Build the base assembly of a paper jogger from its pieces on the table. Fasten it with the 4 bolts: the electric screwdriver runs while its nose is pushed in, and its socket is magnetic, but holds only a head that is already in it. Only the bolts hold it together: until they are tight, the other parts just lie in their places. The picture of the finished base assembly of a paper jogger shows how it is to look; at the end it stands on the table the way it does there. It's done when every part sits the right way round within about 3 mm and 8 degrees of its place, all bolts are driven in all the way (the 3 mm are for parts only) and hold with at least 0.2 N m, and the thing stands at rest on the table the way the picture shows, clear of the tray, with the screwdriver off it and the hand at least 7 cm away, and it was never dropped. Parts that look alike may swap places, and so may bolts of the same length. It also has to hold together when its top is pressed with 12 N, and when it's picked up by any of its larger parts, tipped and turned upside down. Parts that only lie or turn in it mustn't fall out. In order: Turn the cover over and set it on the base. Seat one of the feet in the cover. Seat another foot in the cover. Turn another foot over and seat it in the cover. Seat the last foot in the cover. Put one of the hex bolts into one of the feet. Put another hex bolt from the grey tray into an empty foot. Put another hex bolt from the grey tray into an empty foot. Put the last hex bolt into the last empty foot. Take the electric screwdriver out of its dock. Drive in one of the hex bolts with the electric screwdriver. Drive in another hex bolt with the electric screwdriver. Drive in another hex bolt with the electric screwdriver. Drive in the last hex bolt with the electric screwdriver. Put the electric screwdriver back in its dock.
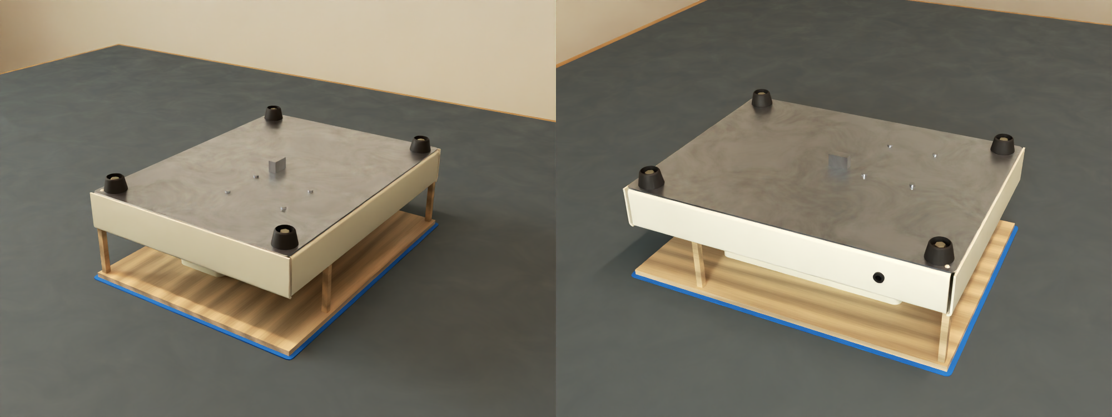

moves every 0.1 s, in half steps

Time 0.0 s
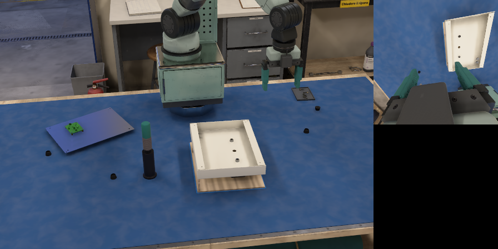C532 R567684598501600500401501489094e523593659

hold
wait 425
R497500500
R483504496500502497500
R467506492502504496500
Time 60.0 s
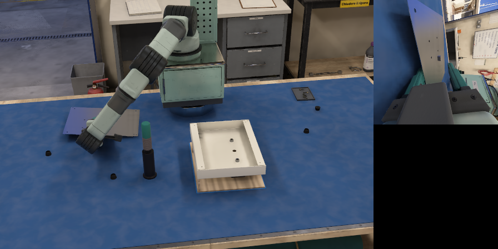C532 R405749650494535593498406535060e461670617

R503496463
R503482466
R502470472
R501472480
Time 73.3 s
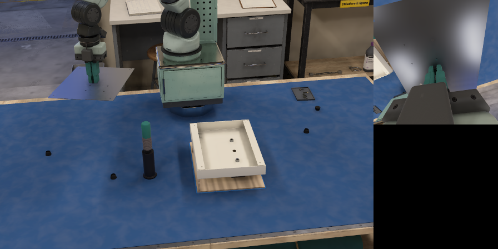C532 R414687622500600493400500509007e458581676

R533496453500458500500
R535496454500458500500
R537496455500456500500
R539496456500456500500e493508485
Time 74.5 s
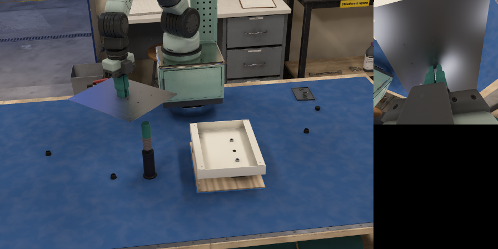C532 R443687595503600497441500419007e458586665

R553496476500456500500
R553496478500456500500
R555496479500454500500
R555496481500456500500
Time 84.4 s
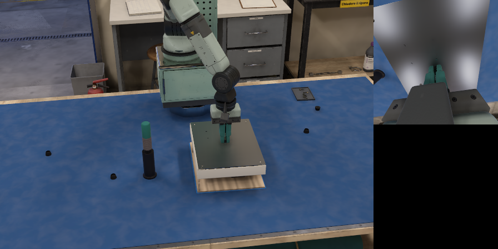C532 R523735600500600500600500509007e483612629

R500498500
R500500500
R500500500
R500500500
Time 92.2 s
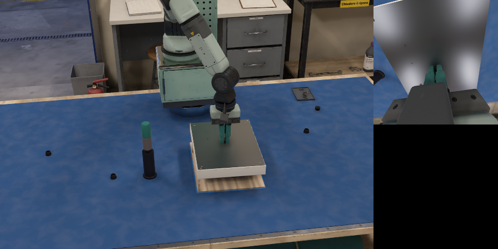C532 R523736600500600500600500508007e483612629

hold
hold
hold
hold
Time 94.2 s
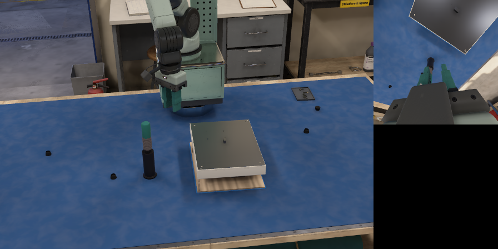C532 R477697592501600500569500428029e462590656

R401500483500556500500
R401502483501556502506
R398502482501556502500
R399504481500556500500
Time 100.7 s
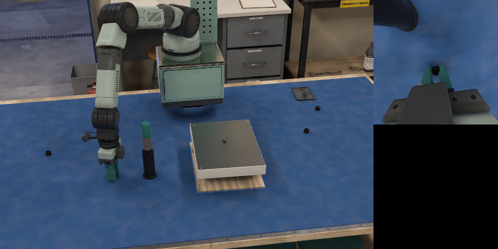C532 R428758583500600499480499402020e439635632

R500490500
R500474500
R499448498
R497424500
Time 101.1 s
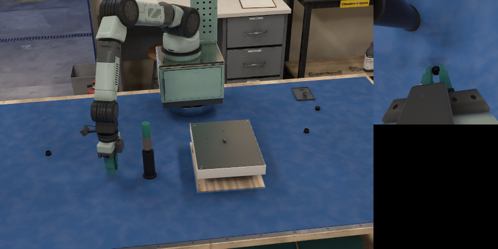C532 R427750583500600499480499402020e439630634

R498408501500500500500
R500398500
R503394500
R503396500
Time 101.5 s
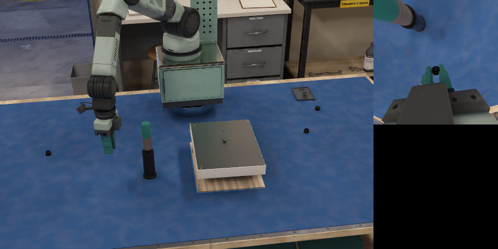C532 R428728583500600499480499402020e441616641

R509396498
R519402497502498499500
R542410490500494500500
R564424485500492500500
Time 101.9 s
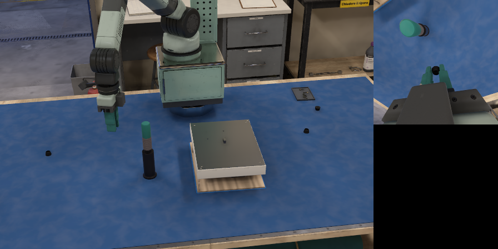C532 R435707582500600499483499401020e447603648

R584454481500490500500
R597482477500488500500
R604504477503488500500
R604516477502488499500
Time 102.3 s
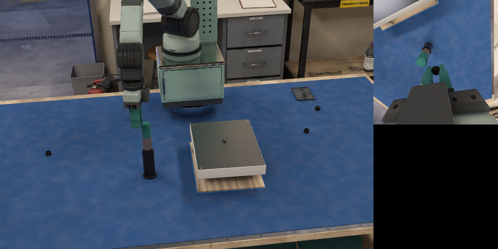C532 R455704577500600500492500400020e457600646

R603522475500488500500
R601524476500488500500
R601526476500488500500
R601526476499488498500
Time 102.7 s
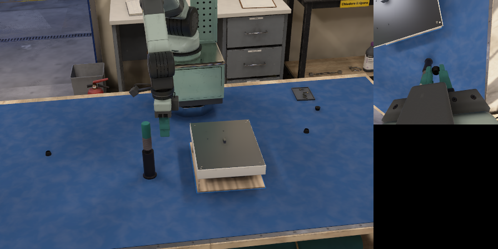C532 R478709572500600500501500400020e466603639

R601522476499488498500
R598524476500488500500
R590536478500490500500
R575552483500492500500
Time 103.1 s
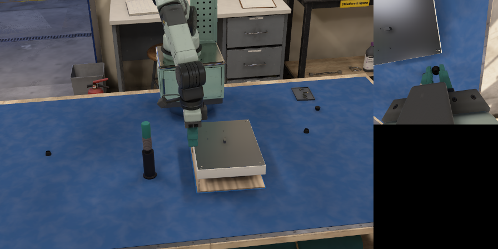C532 R498716567500600500509500400020e476610632

R549560489
R523560496499498498500
R508546501
R503528500
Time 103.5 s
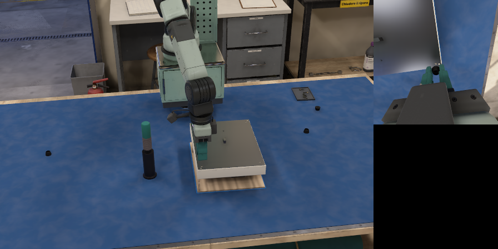C532 R503727566501600500511500401020e480618626

R500512500
hold
hold
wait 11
R500502500
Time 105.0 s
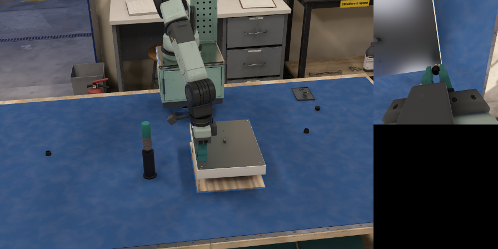C532 R503728566501600500511500401020e481618626

R499508498
R499516498498500501500
R500526500
R503532500
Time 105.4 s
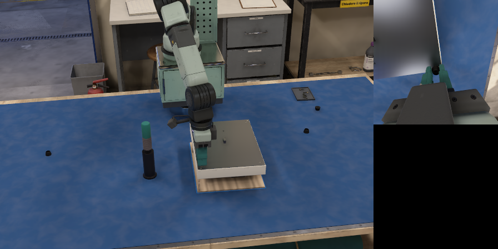C532 R503733566500600499511499401020e481620624

R502524499
R500516500
hold
R500502500499500498514
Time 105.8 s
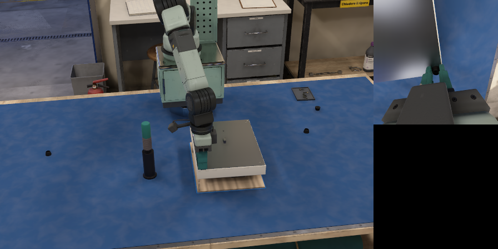C532 R503736566500600499511499401020e482623623

R500500500499500498510
hold
hold
hold
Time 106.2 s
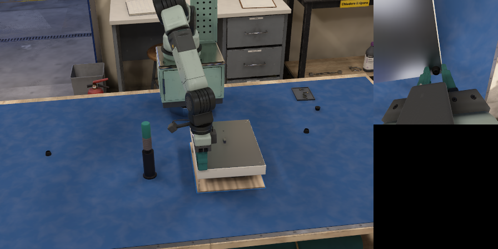C532 R503736566501600499511499401030e481622623

hold
R500500500
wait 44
R500492500
R500480500
R500456500
R500430500
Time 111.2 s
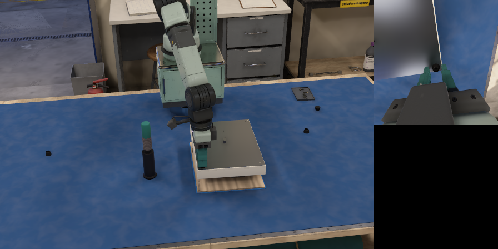C532 R503731566501600499511498401030e481619625

R496410501
R487400503501504502500
R469402510501508502500
R453410519500512500500
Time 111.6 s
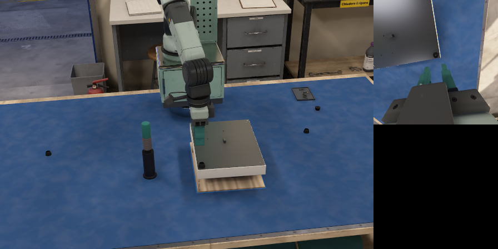C532 R500710567500600499508499400030e479607633

R433426526500518500500
R418446531502522499500
R407466536502526499500
R405486537501526502500
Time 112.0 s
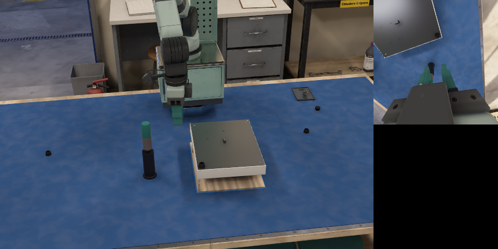C532 R483697574501600498492499400030e471597644

R404496538501528502500
R404498538502528499500
R401500538500528500500
R401502538500526500500
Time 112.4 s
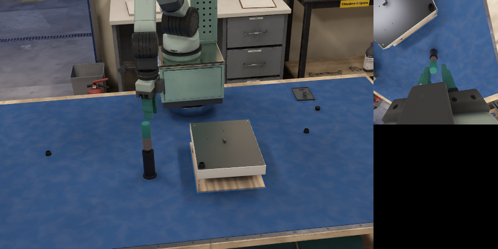C532 R461697582500600499471499404030e464593651

R401500538501526502500
R401500538501528502506
R402502539500528500500
R399502539500528500500
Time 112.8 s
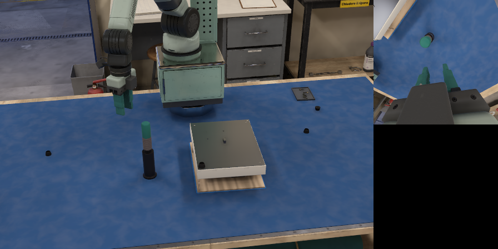C532 R439697590500600499452499412036e456592656

R399500539500526500500
R402500539500526500500
R401500538501528502500
R402500537501528502500
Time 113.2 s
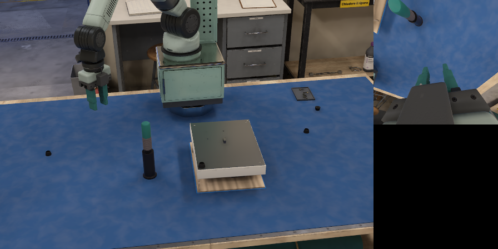C532 R417697599500600499435499424036e449593660

R402500537502528499500
R399498539502528499500
R398500541500528500500
R399500539498528501500
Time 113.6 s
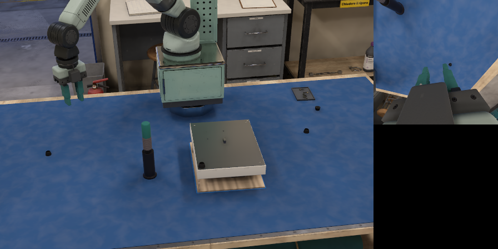C532 R396697607500600500420500440036e440597663

R399506539500526500500
R402516537500526500500
R408532534501524502500
R417552532501522502500
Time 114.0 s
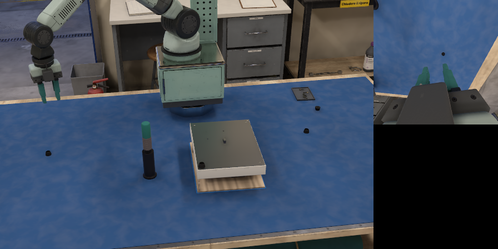C532 R374701616500600500410500457036e429605663

R434574525500518500500
R455590518500514500500
R472602511498508501500
R487606506498504501500
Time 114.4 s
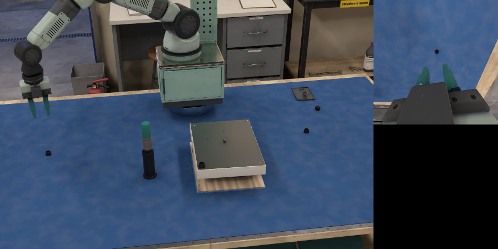C532 R363719620501600500406501467036e419619661

R494604502
R499602498
R502590499
R500576500
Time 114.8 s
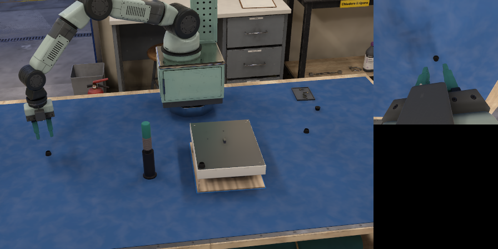C532 R363741620501600500405501467036e414632658

R499552498
R500532500
R500516500
R500506500
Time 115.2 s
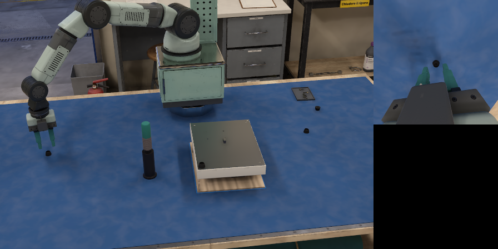C532 R362750620500600500405500467036e413638657

hold
hold
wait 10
R500504500
R500512500
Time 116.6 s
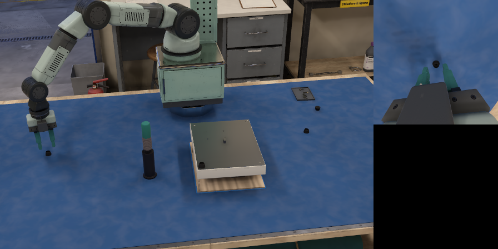C532 R362750620500600500405500467036e412638657

R498522501500500500496
R498534501
R498536501
R500528500500500500497
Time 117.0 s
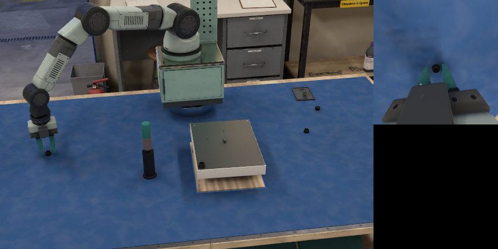C532 R362757620500600500405500467029e411643656

R499516498
hold
R500502500500500500496
hold
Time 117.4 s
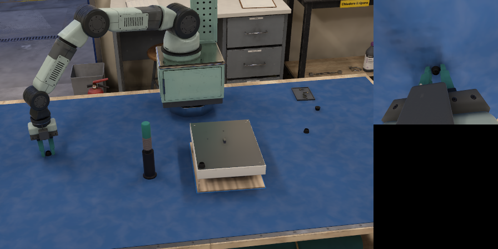C532 R362759620500600500405500467025e411645656

R500500500500500500496
hold
R500500500500500500496
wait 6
Re495500507
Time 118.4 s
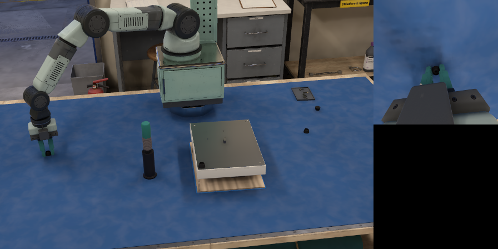C532 R362759620500600500405500467020e411645656

hold
hold
hold
R500498500
R502486499
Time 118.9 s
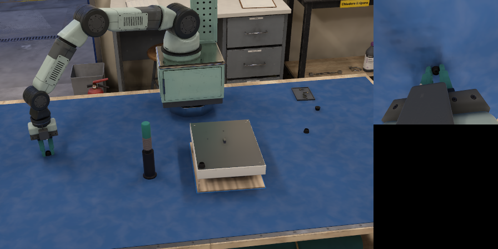C532 R362758620500600500405500467020e410645657

R507474496500498500500
R531468490500494500500
R559466483500488500500
R583472476500484500500
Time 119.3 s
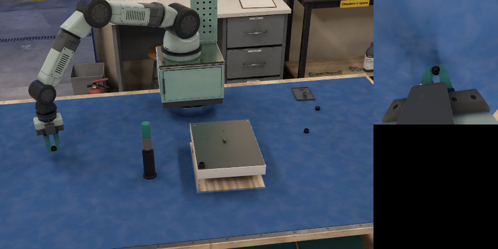C532 R371751618500600500408500461020e414636656

R597482475502480499500
R601486479502478499500
R602486481500478500500
R603484485500478500500
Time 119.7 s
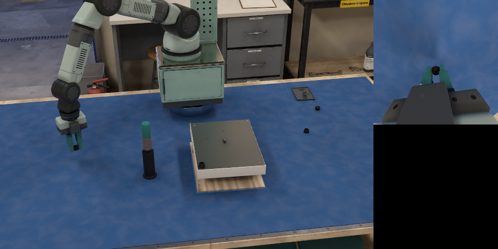C532 R393748613500600500415500447020e423625651

R605484487502476499500
R606482491502476499500
R604482495500476500500
R602482499500476500500
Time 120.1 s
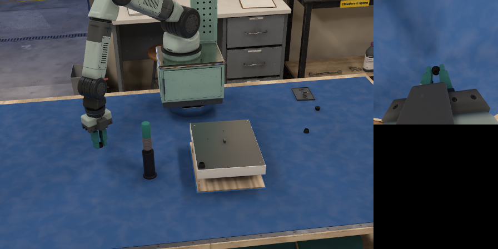C532 R416744611499600500426500432020e435615647

R605482502500474500500
R602482505500472500500
R603482506502472499500
R604480511502472499500
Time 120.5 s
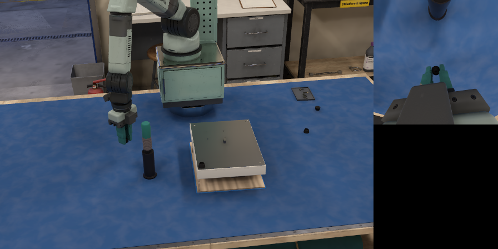C532 R439740612499600500442500418020e448608644

R604480516500470500500
R599480520499470498500
R599480523500468497500
R600478525502466499500
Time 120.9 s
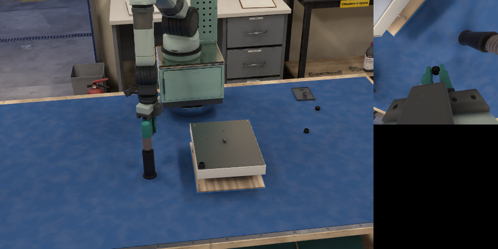C532 R462736617500600500463500407020e462600643

R599476526500464500500
R594474527500464500500
R596472531502462499500
R592472534502462499500
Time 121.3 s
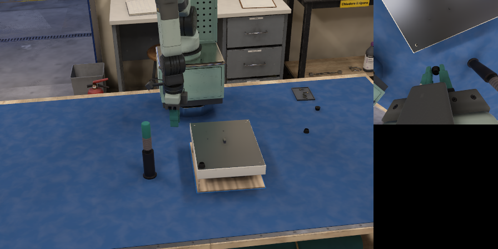C532 R483730623500600500491500400020e477594647

R584474533500462500500
R574482528500466500500
R556492523500474500500
R532506512502486499500
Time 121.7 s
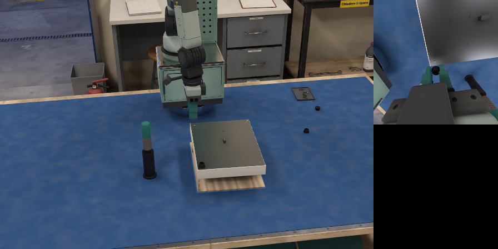C532 R497727629499600500514500401020e488590651

R510514502
hold
R500504500
hold
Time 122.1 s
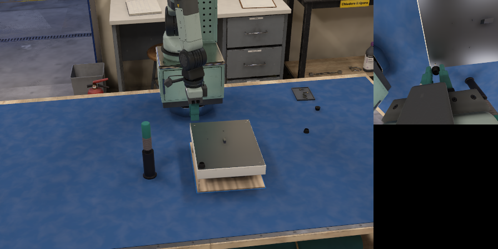C532 R498728629500600500514500401020e489591649

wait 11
R500502500
R500508500
R501518502
R501528502499500498500
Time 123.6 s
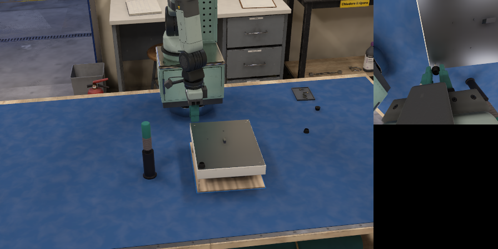C532 R498730629500600500514500401020e490593647

R500532503
R500524503
R498514501
R500506500
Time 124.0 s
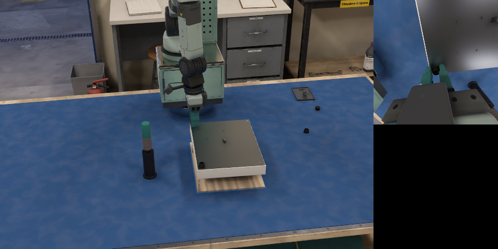C532 R498736630501600500514500401020e493597643

R500502500500500500515
R500500500500500500510
hold
hold
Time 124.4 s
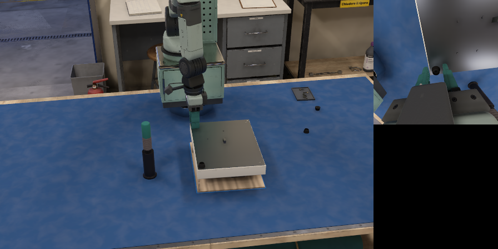C532 R498736630501600500514500401030e493597643

hold
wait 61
R500494500
R502482499
R516474497500510500500
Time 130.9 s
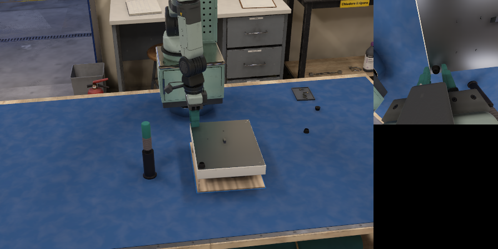C532 R498734629501600500514500401030e492595644

R542474493500528500500
R569482491501544502500
R587494491501554504500
R594502496501558507500
